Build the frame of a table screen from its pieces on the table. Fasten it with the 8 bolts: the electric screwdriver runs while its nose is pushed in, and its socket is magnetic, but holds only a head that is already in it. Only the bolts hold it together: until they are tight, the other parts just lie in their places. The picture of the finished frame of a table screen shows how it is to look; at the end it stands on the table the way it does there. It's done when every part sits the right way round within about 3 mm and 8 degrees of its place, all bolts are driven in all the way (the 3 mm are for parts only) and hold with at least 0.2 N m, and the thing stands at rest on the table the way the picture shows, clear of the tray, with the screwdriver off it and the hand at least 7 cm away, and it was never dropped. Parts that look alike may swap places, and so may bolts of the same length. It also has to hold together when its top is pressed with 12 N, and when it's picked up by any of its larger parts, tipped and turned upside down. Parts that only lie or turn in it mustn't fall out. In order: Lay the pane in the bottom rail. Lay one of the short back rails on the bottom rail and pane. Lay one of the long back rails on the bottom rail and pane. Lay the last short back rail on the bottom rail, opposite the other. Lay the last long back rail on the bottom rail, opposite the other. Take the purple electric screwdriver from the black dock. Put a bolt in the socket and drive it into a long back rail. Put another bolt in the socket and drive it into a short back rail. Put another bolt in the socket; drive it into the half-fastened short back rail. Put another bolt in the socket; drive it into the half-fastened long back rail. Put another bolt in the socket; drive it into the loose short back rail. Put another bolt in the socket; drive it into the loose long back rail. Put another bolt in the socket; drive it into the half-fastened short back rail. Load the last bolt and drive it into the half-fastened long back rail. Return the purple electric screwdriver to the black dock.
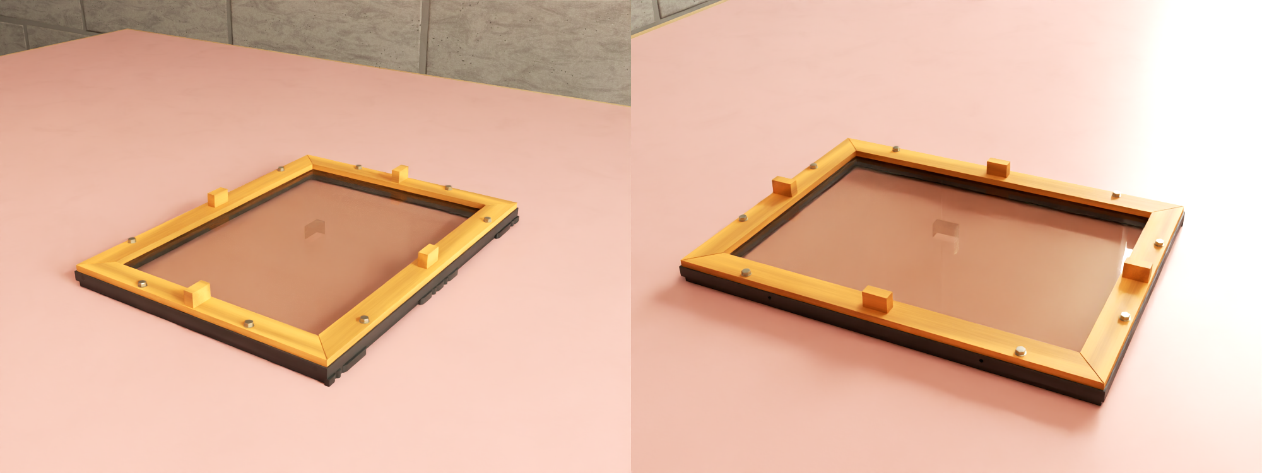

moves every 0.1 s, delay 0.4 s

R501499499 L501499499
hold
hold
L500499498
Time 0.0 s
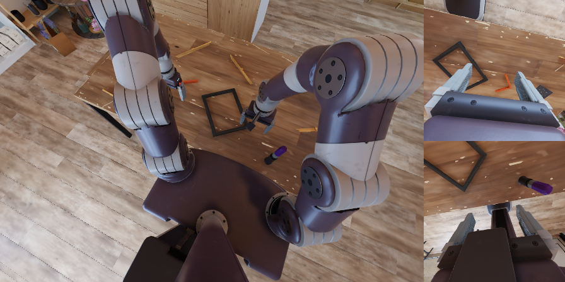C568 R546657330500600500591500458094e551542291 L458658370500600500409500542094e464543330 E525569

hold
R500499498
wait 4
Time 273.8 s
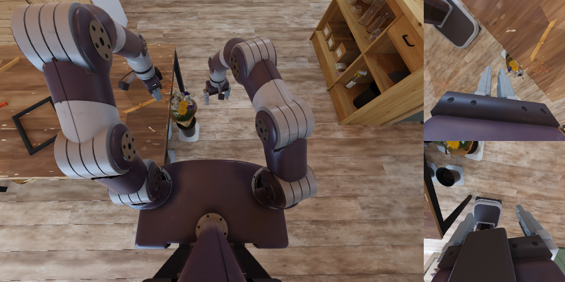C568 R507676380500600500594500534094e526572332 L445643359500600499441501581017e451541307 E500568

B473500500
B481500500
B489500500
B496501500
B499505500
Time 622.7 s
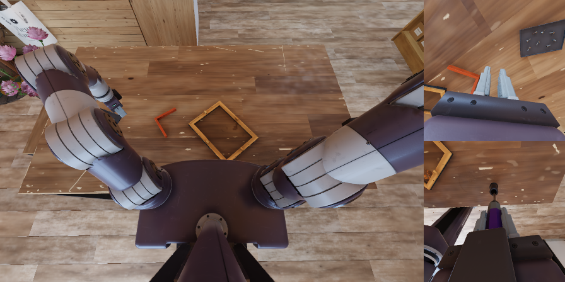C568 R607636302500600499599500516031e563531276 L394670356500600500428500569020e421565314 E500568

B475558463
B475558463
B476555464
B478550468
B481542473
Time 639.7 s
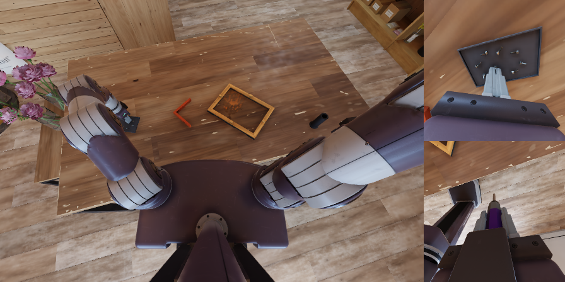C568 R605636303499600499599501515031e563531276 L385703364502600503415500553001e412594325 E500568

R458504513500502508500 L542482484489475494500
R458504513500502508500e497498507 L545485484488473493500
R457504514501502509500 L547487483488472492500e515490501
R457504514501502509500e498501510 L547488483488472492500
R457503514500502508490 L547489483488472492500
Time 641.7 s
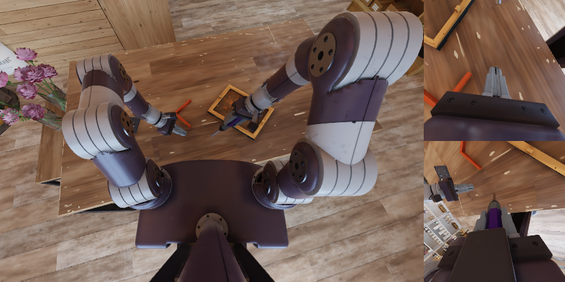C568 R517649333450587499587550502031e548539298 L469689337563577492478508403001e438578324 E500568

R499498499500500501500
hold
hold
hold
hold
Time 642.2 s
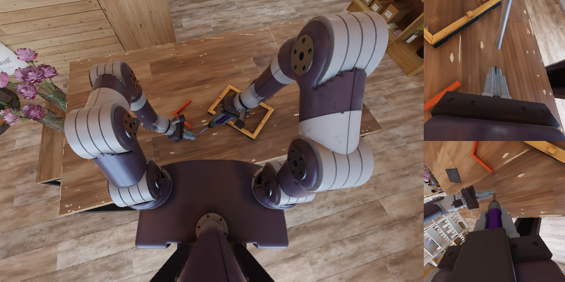C568 R507650336444583500583556501031e544542302 L479692334568573500501500400001e442581324 E500568

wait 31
R500500499
R499502499
R497504498
R495507496
R493509496
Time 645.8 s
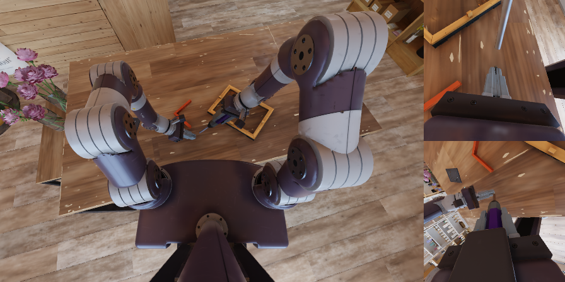C568 R507650336444583500583556500031e544542303 L479692335568573500501500400001e442581324 E500568

R493509496
R494507497
R496504498
R497503498 L501498499
R498502499
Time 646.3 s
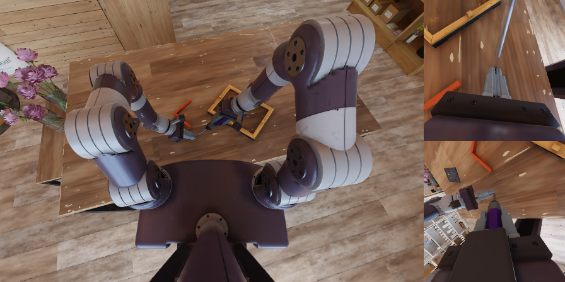C568 R505654335444583500583556500031e543544305 L479692335568573500501500400001e442581324 E500568

R499501499
R499500499
R499500499
hold
hold
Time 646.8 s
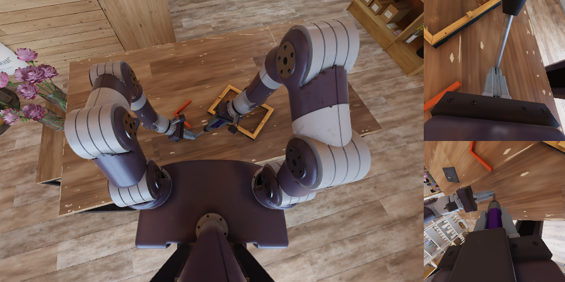C568 R502658335444583500583556500031e541547306 L479691335568573500501500400001e442581324 E500568

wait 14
R500500499502498501500
R500500499506492501500
R500499499509487500500
R500498499511484500500
R500499499511484500500
R500499499511484500500
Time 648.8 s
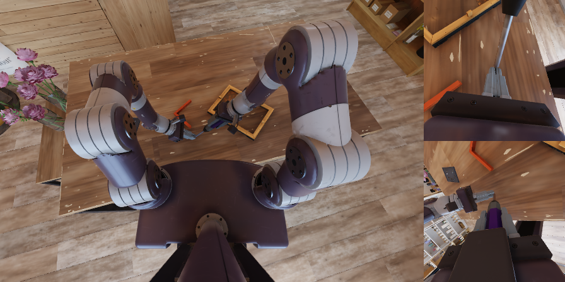C568 R502658335444583500583556502031e541547306 L479692334568574500501500400001e442581324 E500568

R500500499511484500500
R500499499511484500500
R501499499511484500500
R500499499511484500500
R500500499511484500500
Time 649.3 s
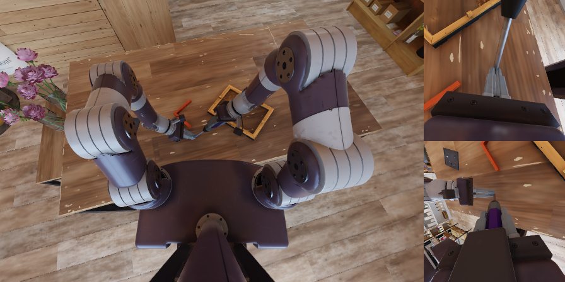C568 R502658335444583500578553535031e541548305 L479692334568573500501500400001e442581324 E500568

R500500499511484500500
R500499499511484500500
R500499499511484500500
R500500499511484500500
R500500499511484500500
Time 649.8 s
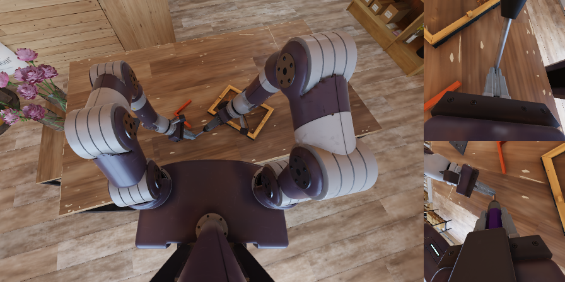C568 R502658335444583500562542566031e541549303 L479692335568573500501500400001e442581324 E500568

R500499499509486500500
R500499499505492500500
hold
hold
hold
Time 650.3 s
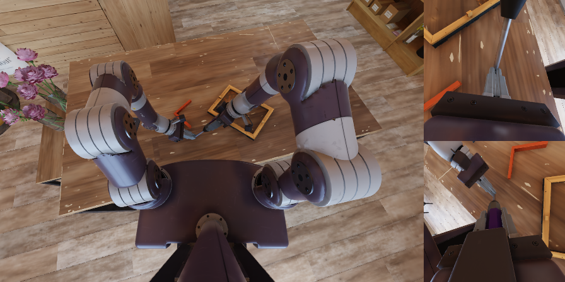C568 R502658335444583499538527589031e542551302 L479692335568574500501500400001e442581324 E500568

Re501506492
hold
L500498499
hold
hold
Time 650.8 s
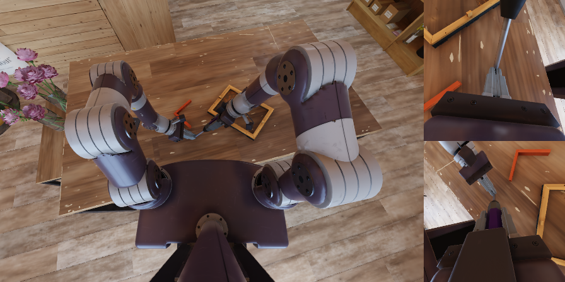C568 R502658335444583499531523592031e542551301 L479691334568574500500500400001e442581324 E500568

hold
hold
hold
hold
hold
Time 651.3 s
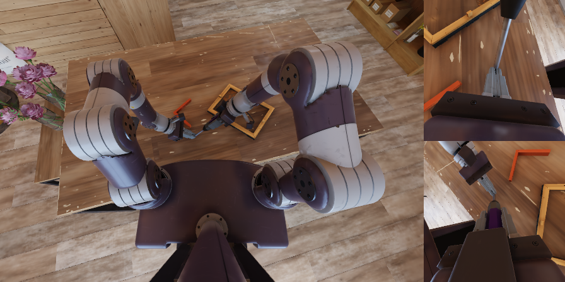C568 R502656335444583499532523592031e542550299 L479689335568573500500500400001e442579323 E500568

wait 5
L501500499500500499514
L501500499500500499508
hold
L500499499
hold
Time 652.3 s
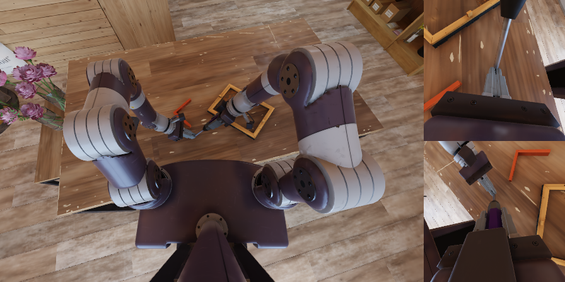C568 R502656335444583499532523592031e542550299 L479689335568573500500500400001e442579323 E500568

Re499497503
R501498499
R502497499
R502496499
R504493499
R506492499
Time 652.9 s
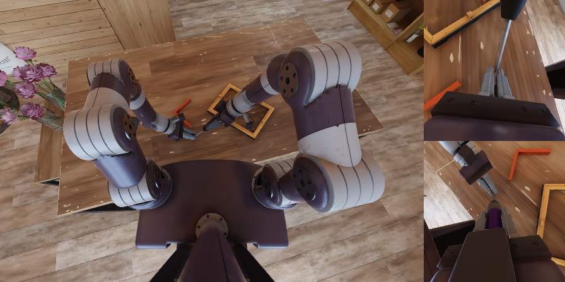C568 R502657335444583499531523592031e542550300 L479690335568573500500500400009e442579323 E500568

R511490500500502498500 L501499500
R516490501499504496500 L504499501
R522492503498507494500 L511499503500500501500
R527495506497510491500 L519499506500500502500
R531498508497512489500 L529498512501500502500
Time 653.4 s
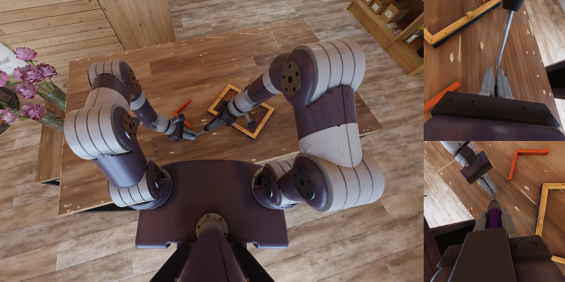C568 R503655335444583499532523592031e543549299 L479690335568573500500500400009e442580323 E500568

R532500509496514488500 L537498518501499503500
R533500509496515487500 L542499520501500503500
R534500509496514487500 L543499520500500503500
R535500509496514487500 L544498522500499503500
R535500508496515487500 L545497522501499503491
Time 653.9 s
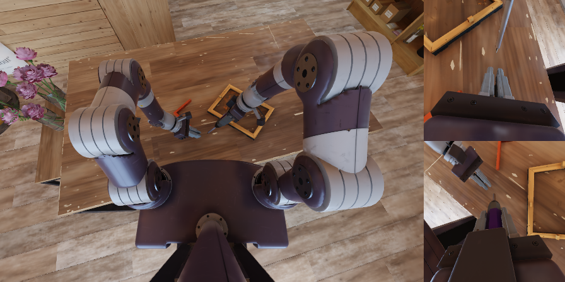C568 R515652338456590503547521586031e546544297 L487690338567574500500500400009e449579325 E500568

R535500508496515487500 L544498522501500502500
R534500507496514487500 L543499522501500502500
R528503506497512488500 L540501519501499502500
R522505505498510491500 L534503516501499502500
R514508503499507494500 L525504512501500502500
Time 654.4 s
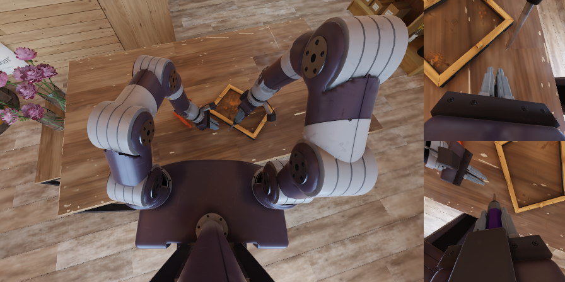C568 R533653343479598504572513568031e547540299 L510690349562579500501499400000e468579326 E500568

R507508501499504496500 L515505508
R502506499 L506505504
R500504499 L501504501
hold
hold
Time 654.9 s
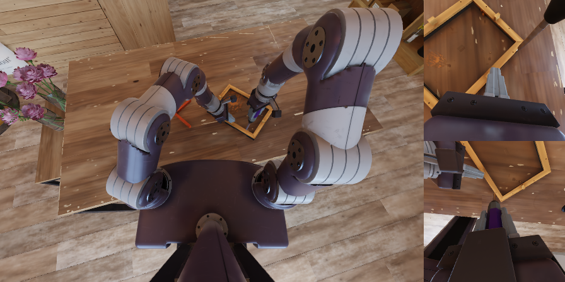C568 R547656346497600501586502552031e548542305 L529692359558581500501500400000e482584328 E500568

hold
hold
hold
hold
hold
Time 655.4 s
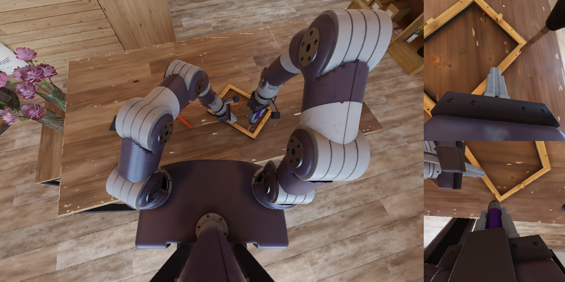C568 R548659346499600500586501551031e548543307 L531694360558581501501500400000e483586329 E500568

hold
hold
hold
hold
hold
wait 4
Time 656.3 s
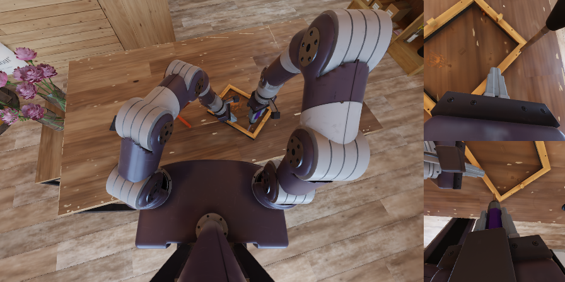C568 R548659346499600500586501551031e548543307 L531694360558581501501500400000e483586329 E500568

hold
hold
hold
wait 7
L499501500
L499502501
